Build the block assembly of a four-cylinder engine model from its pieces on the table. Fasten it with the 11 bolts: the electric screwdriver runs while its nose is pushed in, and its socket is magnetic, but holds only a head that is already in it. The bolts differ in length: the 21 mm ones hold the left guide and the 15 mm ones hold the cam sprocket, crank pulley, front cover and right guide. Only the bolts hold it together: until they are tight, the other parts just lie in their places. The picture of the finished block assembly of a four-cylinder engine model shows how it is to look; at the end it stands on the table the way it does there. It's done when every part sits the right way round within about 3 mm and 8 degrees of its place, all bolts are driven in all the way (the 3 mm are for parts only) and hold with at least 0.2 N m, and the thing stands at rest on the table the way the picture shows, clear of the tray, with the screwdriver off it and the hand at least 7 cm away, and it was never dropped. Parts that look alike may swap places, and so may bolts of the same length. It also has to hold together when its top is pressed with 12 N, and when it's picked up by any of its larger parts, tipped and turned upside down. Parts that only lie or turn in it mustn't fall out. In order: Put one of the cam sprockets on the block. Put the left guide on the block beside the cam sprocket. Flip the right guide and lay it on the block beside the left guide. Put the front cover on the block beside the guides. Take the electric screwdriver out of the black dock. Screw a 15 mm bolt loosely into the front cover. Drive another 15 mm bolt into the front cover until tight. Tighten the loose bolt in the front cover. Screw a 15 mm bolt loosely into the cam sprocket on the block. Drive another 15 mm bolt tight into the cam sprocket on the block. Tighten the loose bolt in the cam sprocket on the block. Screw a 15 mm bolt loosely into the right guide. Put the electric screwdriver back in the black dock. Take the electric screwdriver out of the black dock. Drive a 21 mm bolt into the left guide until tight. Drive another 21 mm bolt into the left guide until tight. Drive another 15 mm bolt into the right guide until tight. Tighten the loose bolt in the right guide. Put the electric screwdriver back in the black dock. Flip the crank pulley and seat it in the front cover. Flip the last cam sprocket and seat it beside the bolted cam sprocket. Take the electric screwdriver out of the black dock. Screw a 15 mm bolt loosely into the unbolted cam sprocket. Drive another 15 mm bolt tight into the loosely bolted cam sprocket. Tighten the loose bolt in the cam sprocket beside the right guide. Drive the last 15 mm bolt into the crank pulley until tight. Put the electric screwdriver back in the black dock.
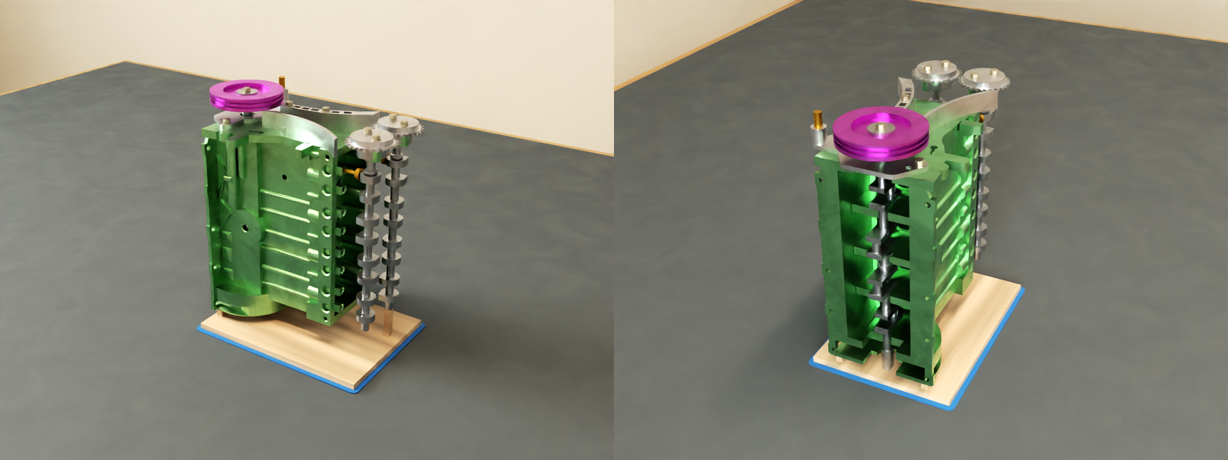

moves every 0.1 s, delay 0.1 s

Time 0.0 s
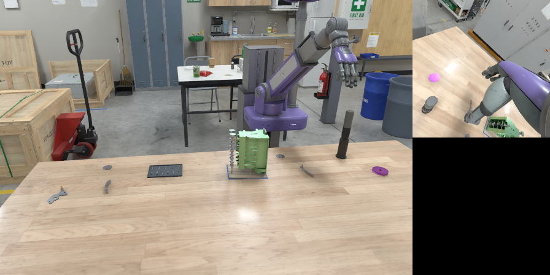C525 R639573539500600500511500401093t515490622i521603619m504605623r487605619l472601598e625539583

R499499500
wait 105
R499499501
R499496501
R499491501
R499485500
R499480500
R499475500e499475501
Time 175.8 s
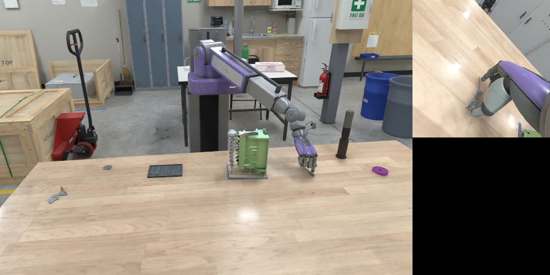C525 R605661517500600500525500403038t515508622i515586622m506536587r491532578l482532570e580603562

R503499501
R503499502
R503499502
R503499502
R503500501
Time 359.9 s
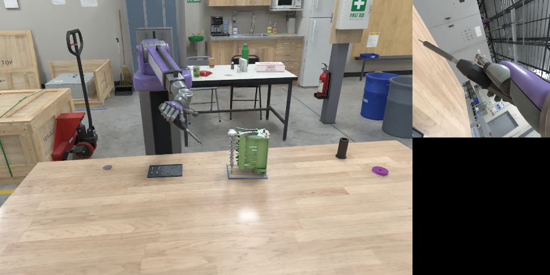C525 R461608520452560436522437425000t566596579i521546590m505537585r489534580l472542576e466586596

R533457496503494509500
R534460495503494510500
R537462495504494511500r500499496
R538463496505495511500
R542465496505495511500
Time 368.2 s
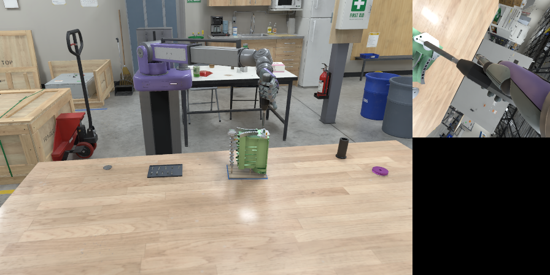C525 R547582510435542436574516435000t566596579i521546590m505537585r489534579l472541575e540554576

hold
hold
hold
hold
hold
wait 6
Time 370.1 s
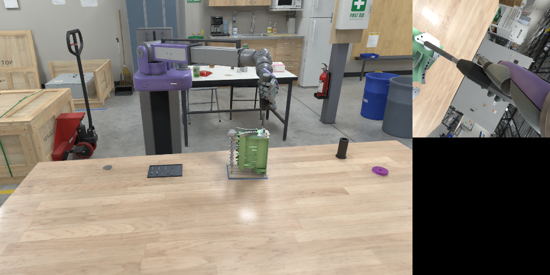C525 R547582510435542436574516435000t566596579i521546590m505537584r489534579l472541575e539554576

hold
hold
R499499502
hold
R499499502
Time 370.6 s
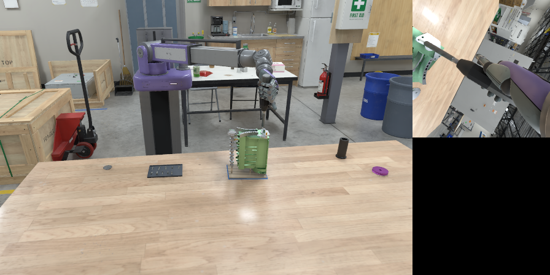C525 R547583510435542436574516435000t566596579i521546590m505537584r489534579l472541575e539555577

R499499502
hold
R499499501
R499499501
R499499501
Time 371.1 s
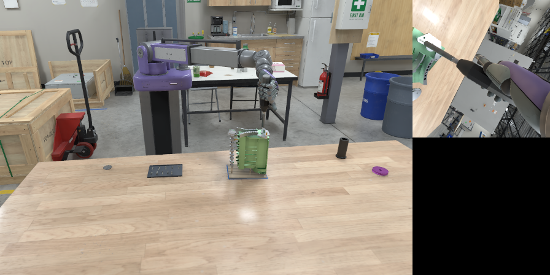C525 R547583511435541436574516435000t566596579i521546590m505537584r489533579l472541575e540555577

R499499502
hold
hold
hold
hold
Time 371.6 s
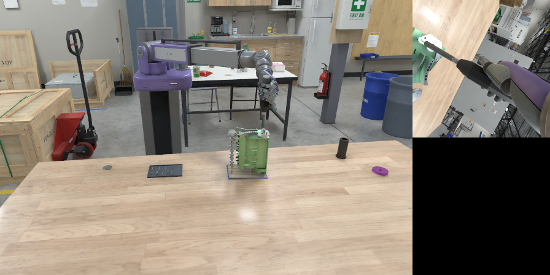C525 R547584511435541436574516435000t566596579i521546590m505537584r489533579l472541575e540556577

hold
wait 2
R499497501
R499494501
R499493501
R498493502
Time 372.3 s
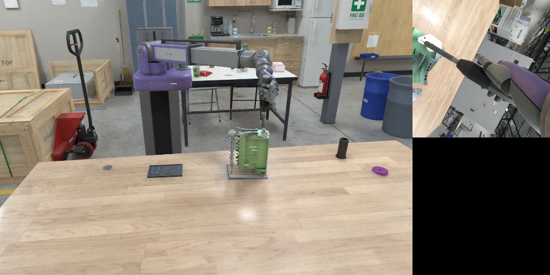C525 R547583511435542436574516435000t566596579i521546590m505537584r489533579l472541575e540555577

R498494502
hold
hold
hold
hold
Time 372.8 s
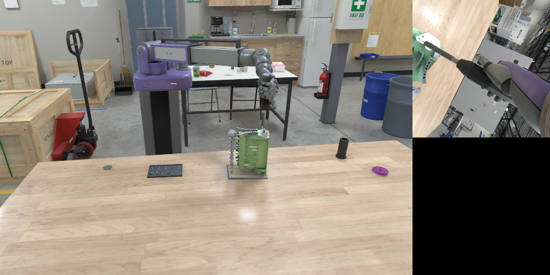C525 R547582511435542436574516435000t566596579i521546590m505537584r489533579l472541575e539554577

hold
R499498501
hold
hold
hold
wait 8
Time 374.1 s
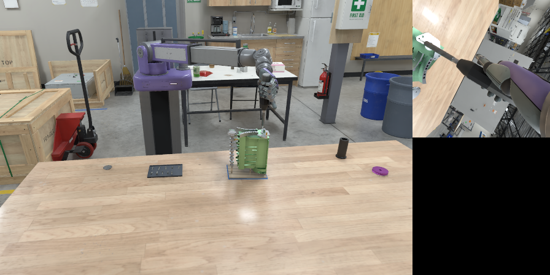C525 R547582511435542436574516435000t566596579i521546590m505537584r489533579l472541575e539554577

hold
hold
hold
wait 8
R500498500
R501499498501499500500
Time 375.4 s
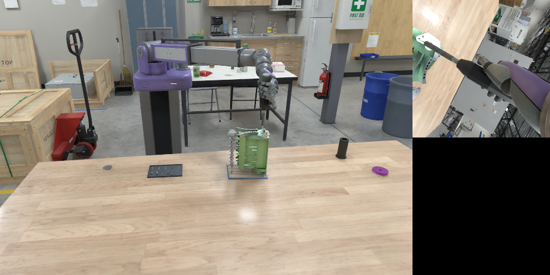C525 R547582511435542436574516435000t566596579i521546590m505537584r489533579l472541575e540554577

R501500497
hold
hold
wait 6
R499498501
R499499501
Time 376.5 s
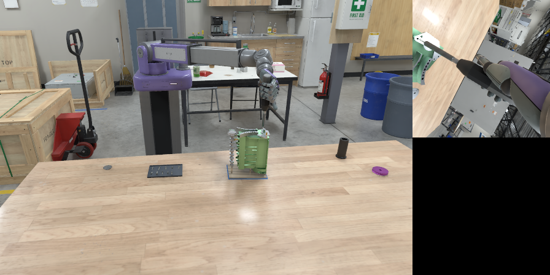C525 R547583510436542436575517436000t566596579i521546590m505537584r489533579l472541575e540554576

hold
R499499502
R499499502
R499500501
hold
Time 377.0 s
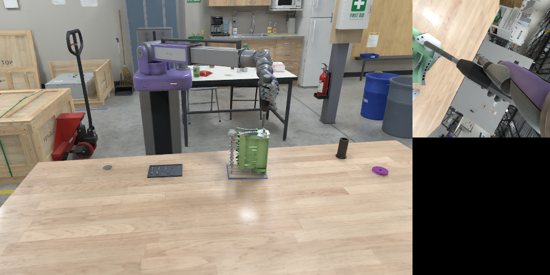C525 R548583510436542436575517436000t566596579i521546590m505537584r489533579l472541575e540555576

R499500501
R499498501
hold
hold
hold
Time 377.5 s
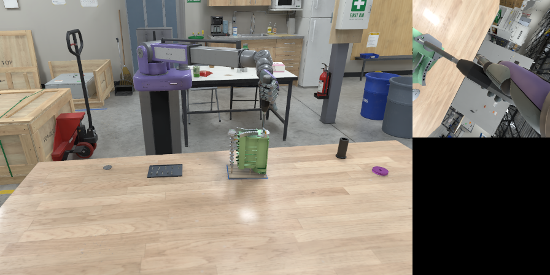C525 R548583510436542436575517436000t566596579i521546590m505537584r489533579l472541575e540555576

hold
hold
hold
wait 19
R499497502
R498497503500500499500
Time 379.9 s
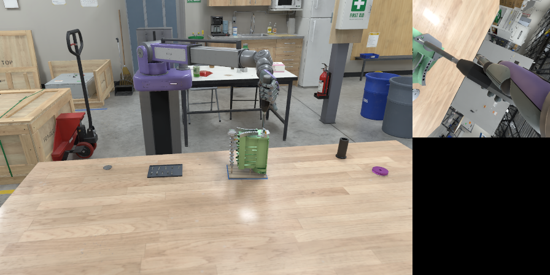C525 R548583510436542436575517436000t566596579i521546590m505537584r489533579l472541575e540555576

R498498504
hold
hold
hold
R499499501
R499499500
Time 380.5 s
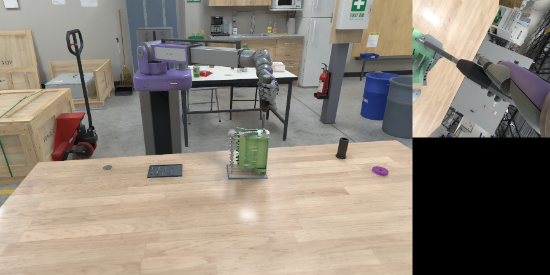C525 R547583510436542436575516436000t566596579i521546590m505537584r489533579l472541575e539555576

hold
R499499500
R498499500
hold
R499498500
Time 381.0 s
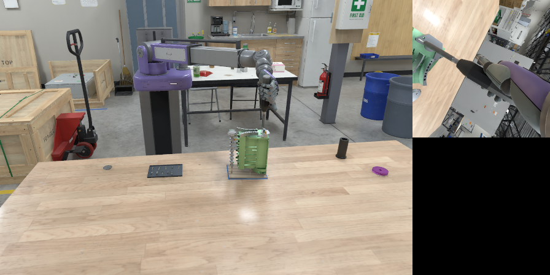C525 R547584510436542436575517436000t566596579i521546590m505537584r489533579l472541575e539555576

R499497500
R499497500
hold
R499499501
hold
R499499502
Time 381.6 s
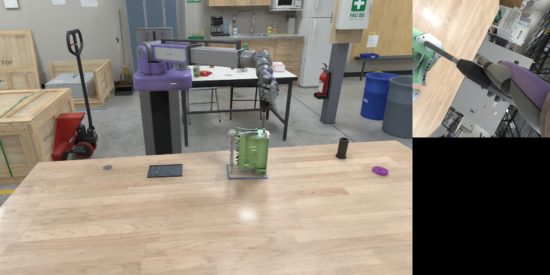C525 R547584510436542436575516436000t566596579i521546590m505537584r489533579l472541575e539555576

R499499503
hold
hold
Rr500499496
hold
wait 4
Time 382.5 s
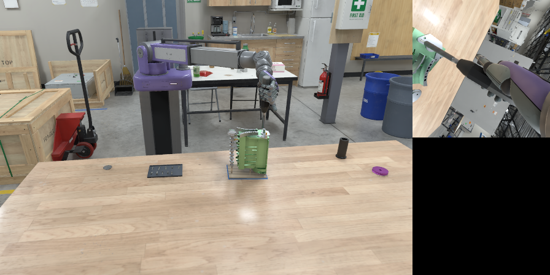C525 R547584510436542436575516436000t566596579i521546590m505537584r489533579l472541575e539556576

R499497502499500499500
R500497504498501500500
R500497506496501500500
R501497507495500500500
R500497508495500500500
R500497508496500500500
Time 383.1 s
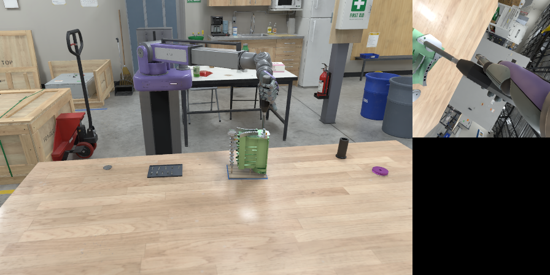C525 R548584512435538434574513435000t566596579i521546590m505537584r489533579l472541575e540558579

R500496507496500501500
R501496507496500501500
R501497507495500500500l500499498
R500497507495500500500
R499497506496500500500m500499495
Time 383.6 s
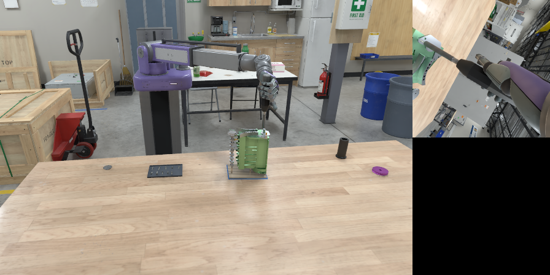C525 R548583515435531431574509434000t566596579i521546590m505537584r489533579l472541575e541561584

R499498505r500499495
R499499503499500500500
R499500501
R499500501
hold
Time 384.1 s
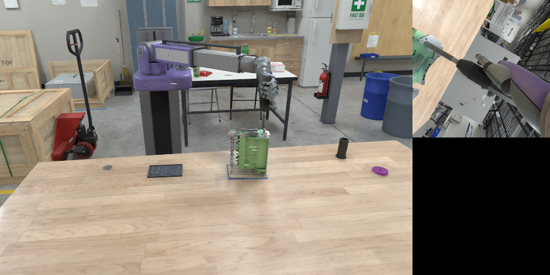C525 R549583516435529430575507434000t566596579i521546590m505537584r489533579l472541575e541563585

R499499501m500499494
R499500501
hold
R499498501
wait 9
R499499501500501499500
R498500501
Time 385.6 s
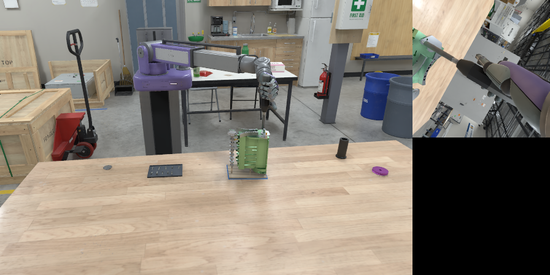C525 R549583516435529430575507434000t566596579i521546590m505537584r489533579l472541575e541563586

hold
R499501501
hold
R499501501
R499501501
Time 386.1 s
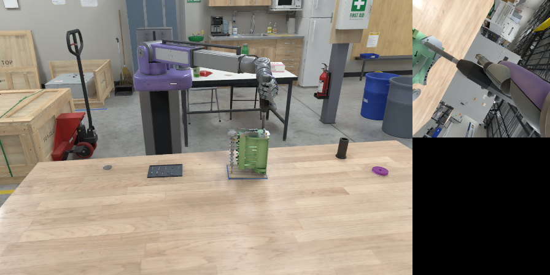C525 R548584516434529430574507433000t566596579i521546590m505537584r489533579l472541575e541563585

hold
R500501501
hold
R500502501
hold
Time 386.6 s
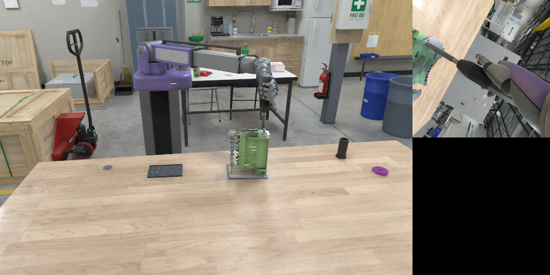C525 R548584517434529430574507433000t566596579i521546590m505537584r489533579l472541574e541563585

hold
hold
R499501500
hold
hold
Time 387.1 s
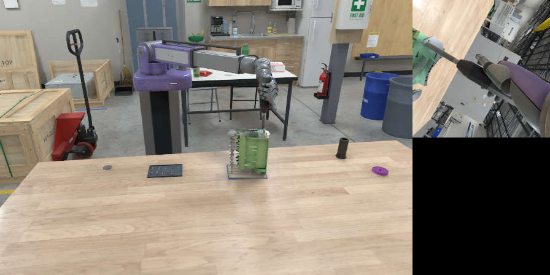C525 R548584516434529430574507433000t566596579i521546590m505537584r489533579l472541574e541564585

hold
hold
hold
hold
hold
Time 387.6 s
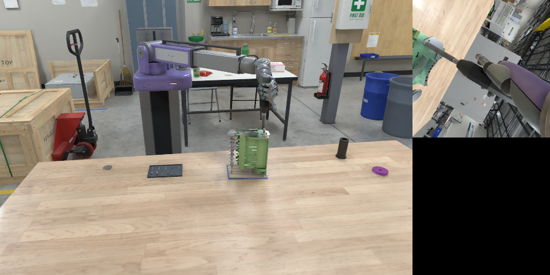C525 R548584516434529430574507433000t566596579i521546590m505537584r489533579l472541574e541564585

hold
hold
hold
R499500501
R499499501
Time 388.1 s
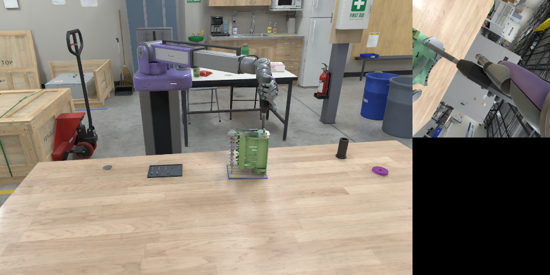C525 R548584516434529430574507433000t566596579i521546590m505537584r489533579l472541574e541564585

R499497501
R499496501
R499495501
R499493501
R498492501
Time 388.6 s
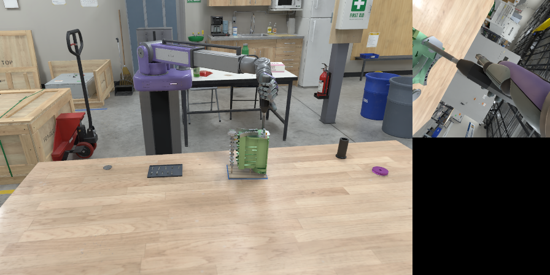C525 R548583516434529430574507433000t566596579i521546590m505537584r489533579l472541574e541563586

R498492501
R499493501
R499493501
R499494501
hold
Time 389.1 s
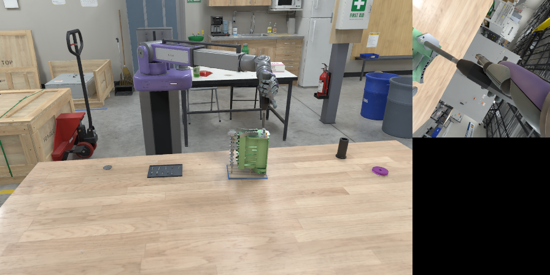C525 R548581516434529430574507433000t566596579i521546590m505537584r489533579l472541574e541561586

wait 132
R499496501
R499490501
R497483501
R486481503500504497500
R472483505501508494500
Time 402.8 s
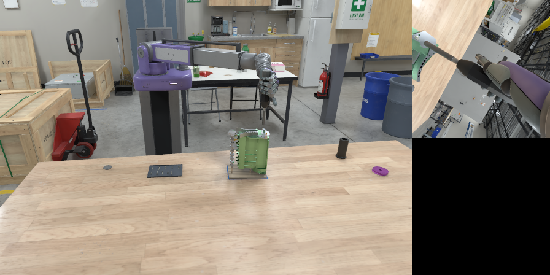C525 R548577516434529431574507433000t566596579i521546590m505537584r489533579l472541574e540557586

R459486507502511491500
R452488507504512490500
R448494507506513490500
R447501506508514492500
R448509505510513494500
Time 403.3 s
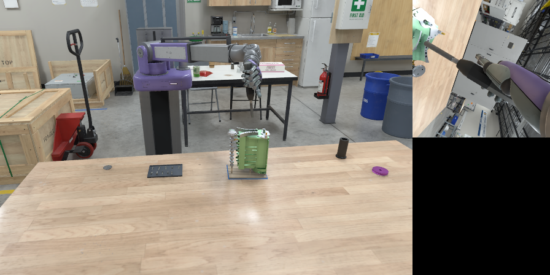C525 R526573520427543446560501420000t566596579i521546590m505537584r489533579l472541574e525549585

R450516503512512496500
R452521502513510499500
R454525500512510502500
R456528499510510504500
R457531499508510505500
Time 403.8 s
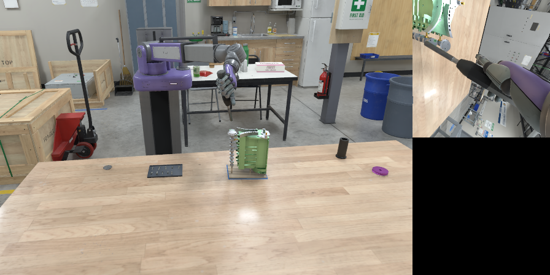C525 R502584521420552469545516412000t566596579i521546590m505537584r489533579l472541574e511553579

R456532498507511506500
R455532498505512507500
R454533496503513507500
R456532496500513506500
R456531496498514506500
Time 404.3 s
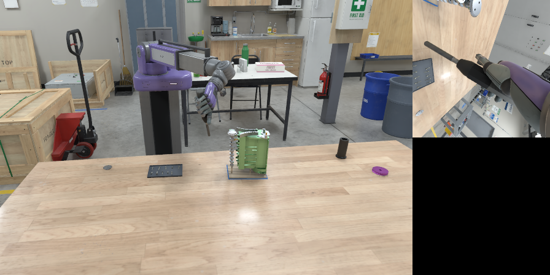C525 R479601520411544490524528407000t566596579i521546590m505537584r489533579l472541574e501568570

R456531496497515506500
R457530497495516505500
R458528497493515505500
R461526498492514504500
R466524498493513503500
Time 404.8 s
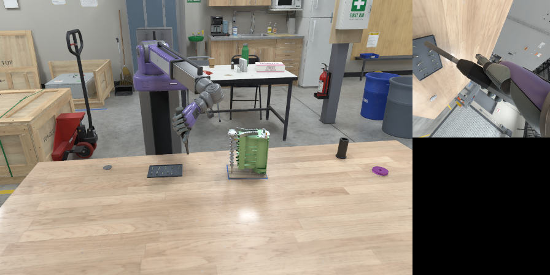C525 R458616519407535511496521402000t566596579i521546590m505537584r489533579l472541574e491587561

R471521499493511502500
R475517499494509501500
R483513500495506501500
R490511500497503500500
R496507500
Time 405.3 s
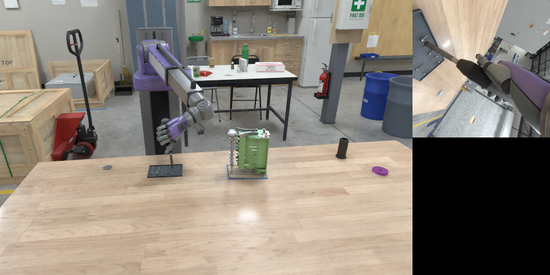C525 R446626519408533523480511403000t566596579i521546590m505537584r489533579l472541574e485598557

hold
R499498501
hold
hold
hold
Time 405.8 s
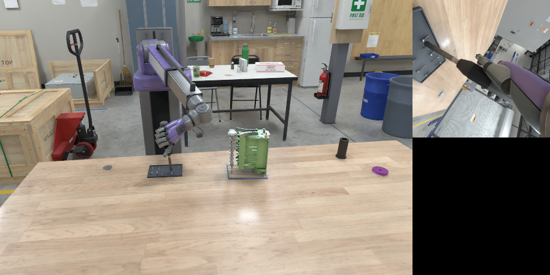C525 R446627519408533522480511403000t566596579i521546590m505537584r489533579l472541574e485598557

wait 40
R500499501
R500501500
R500502500
R499502500
R498502500
R497502500
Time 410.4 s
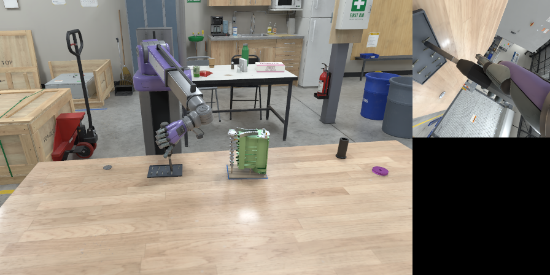C525 R446628519408533522480511403000t566596579i521546590m505537584r489533579l472541574e485599556

hold
hold
hold
hold
hold
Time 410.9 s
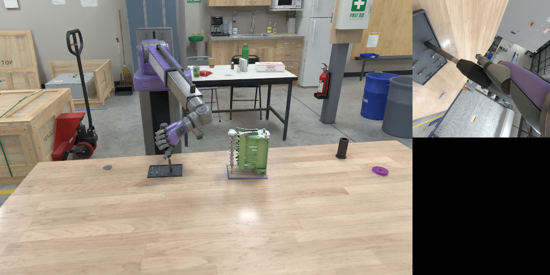C525 R445629518408533522480511403000t566596579i521546590m505537584r489533579l472541574e485600556

R499499501
hold
hold
R500499500500499499500
R503499498500495499500
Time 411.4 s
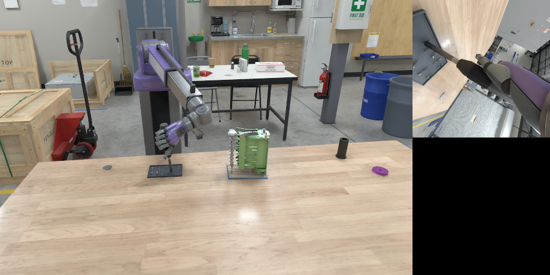C525 R445629519408533522480511403000t566596579i521546590m505537584r489533579l472541574e485600556

R504499496499491500500
R504498495499487500500
R503499494500484500500
R502499494500483499500
R502499494500483499500
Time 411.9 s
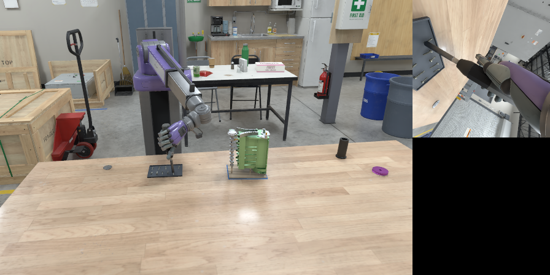C525 R448630515406533504499511401000t566596579i521546590m505537584r489533579l472541574e482600563

R503499494499483499500
R503499494499483500500
R503499494499483500500i500498496
R503499495500483499500
R504499495500483499500
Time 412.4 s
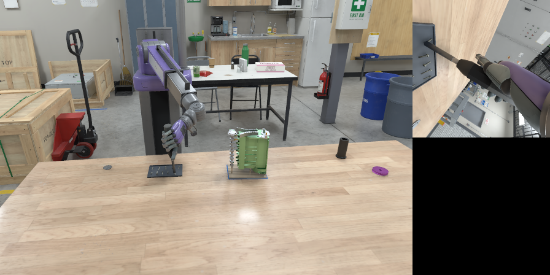C525 R450630510409533477528510404000t566596579i521546589m505537584r489533579l472541574e476599570

R504499495500483500500
R505499495499483500500
R505499495499482500500
R505499495500483499500
R505499495500485499500
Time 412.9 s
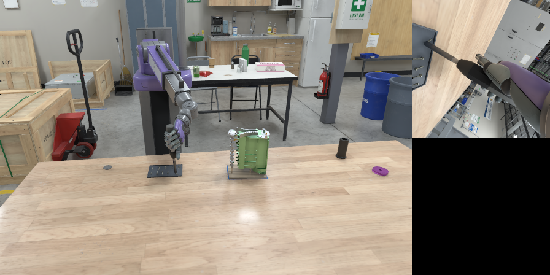C525 R453630507419533452554510416000t566596579i521545589m505537584r489533579l472541574e468599576

R506499496500488499500
R506499497500492500500
R504499497
R503499498
R501499499499500499500
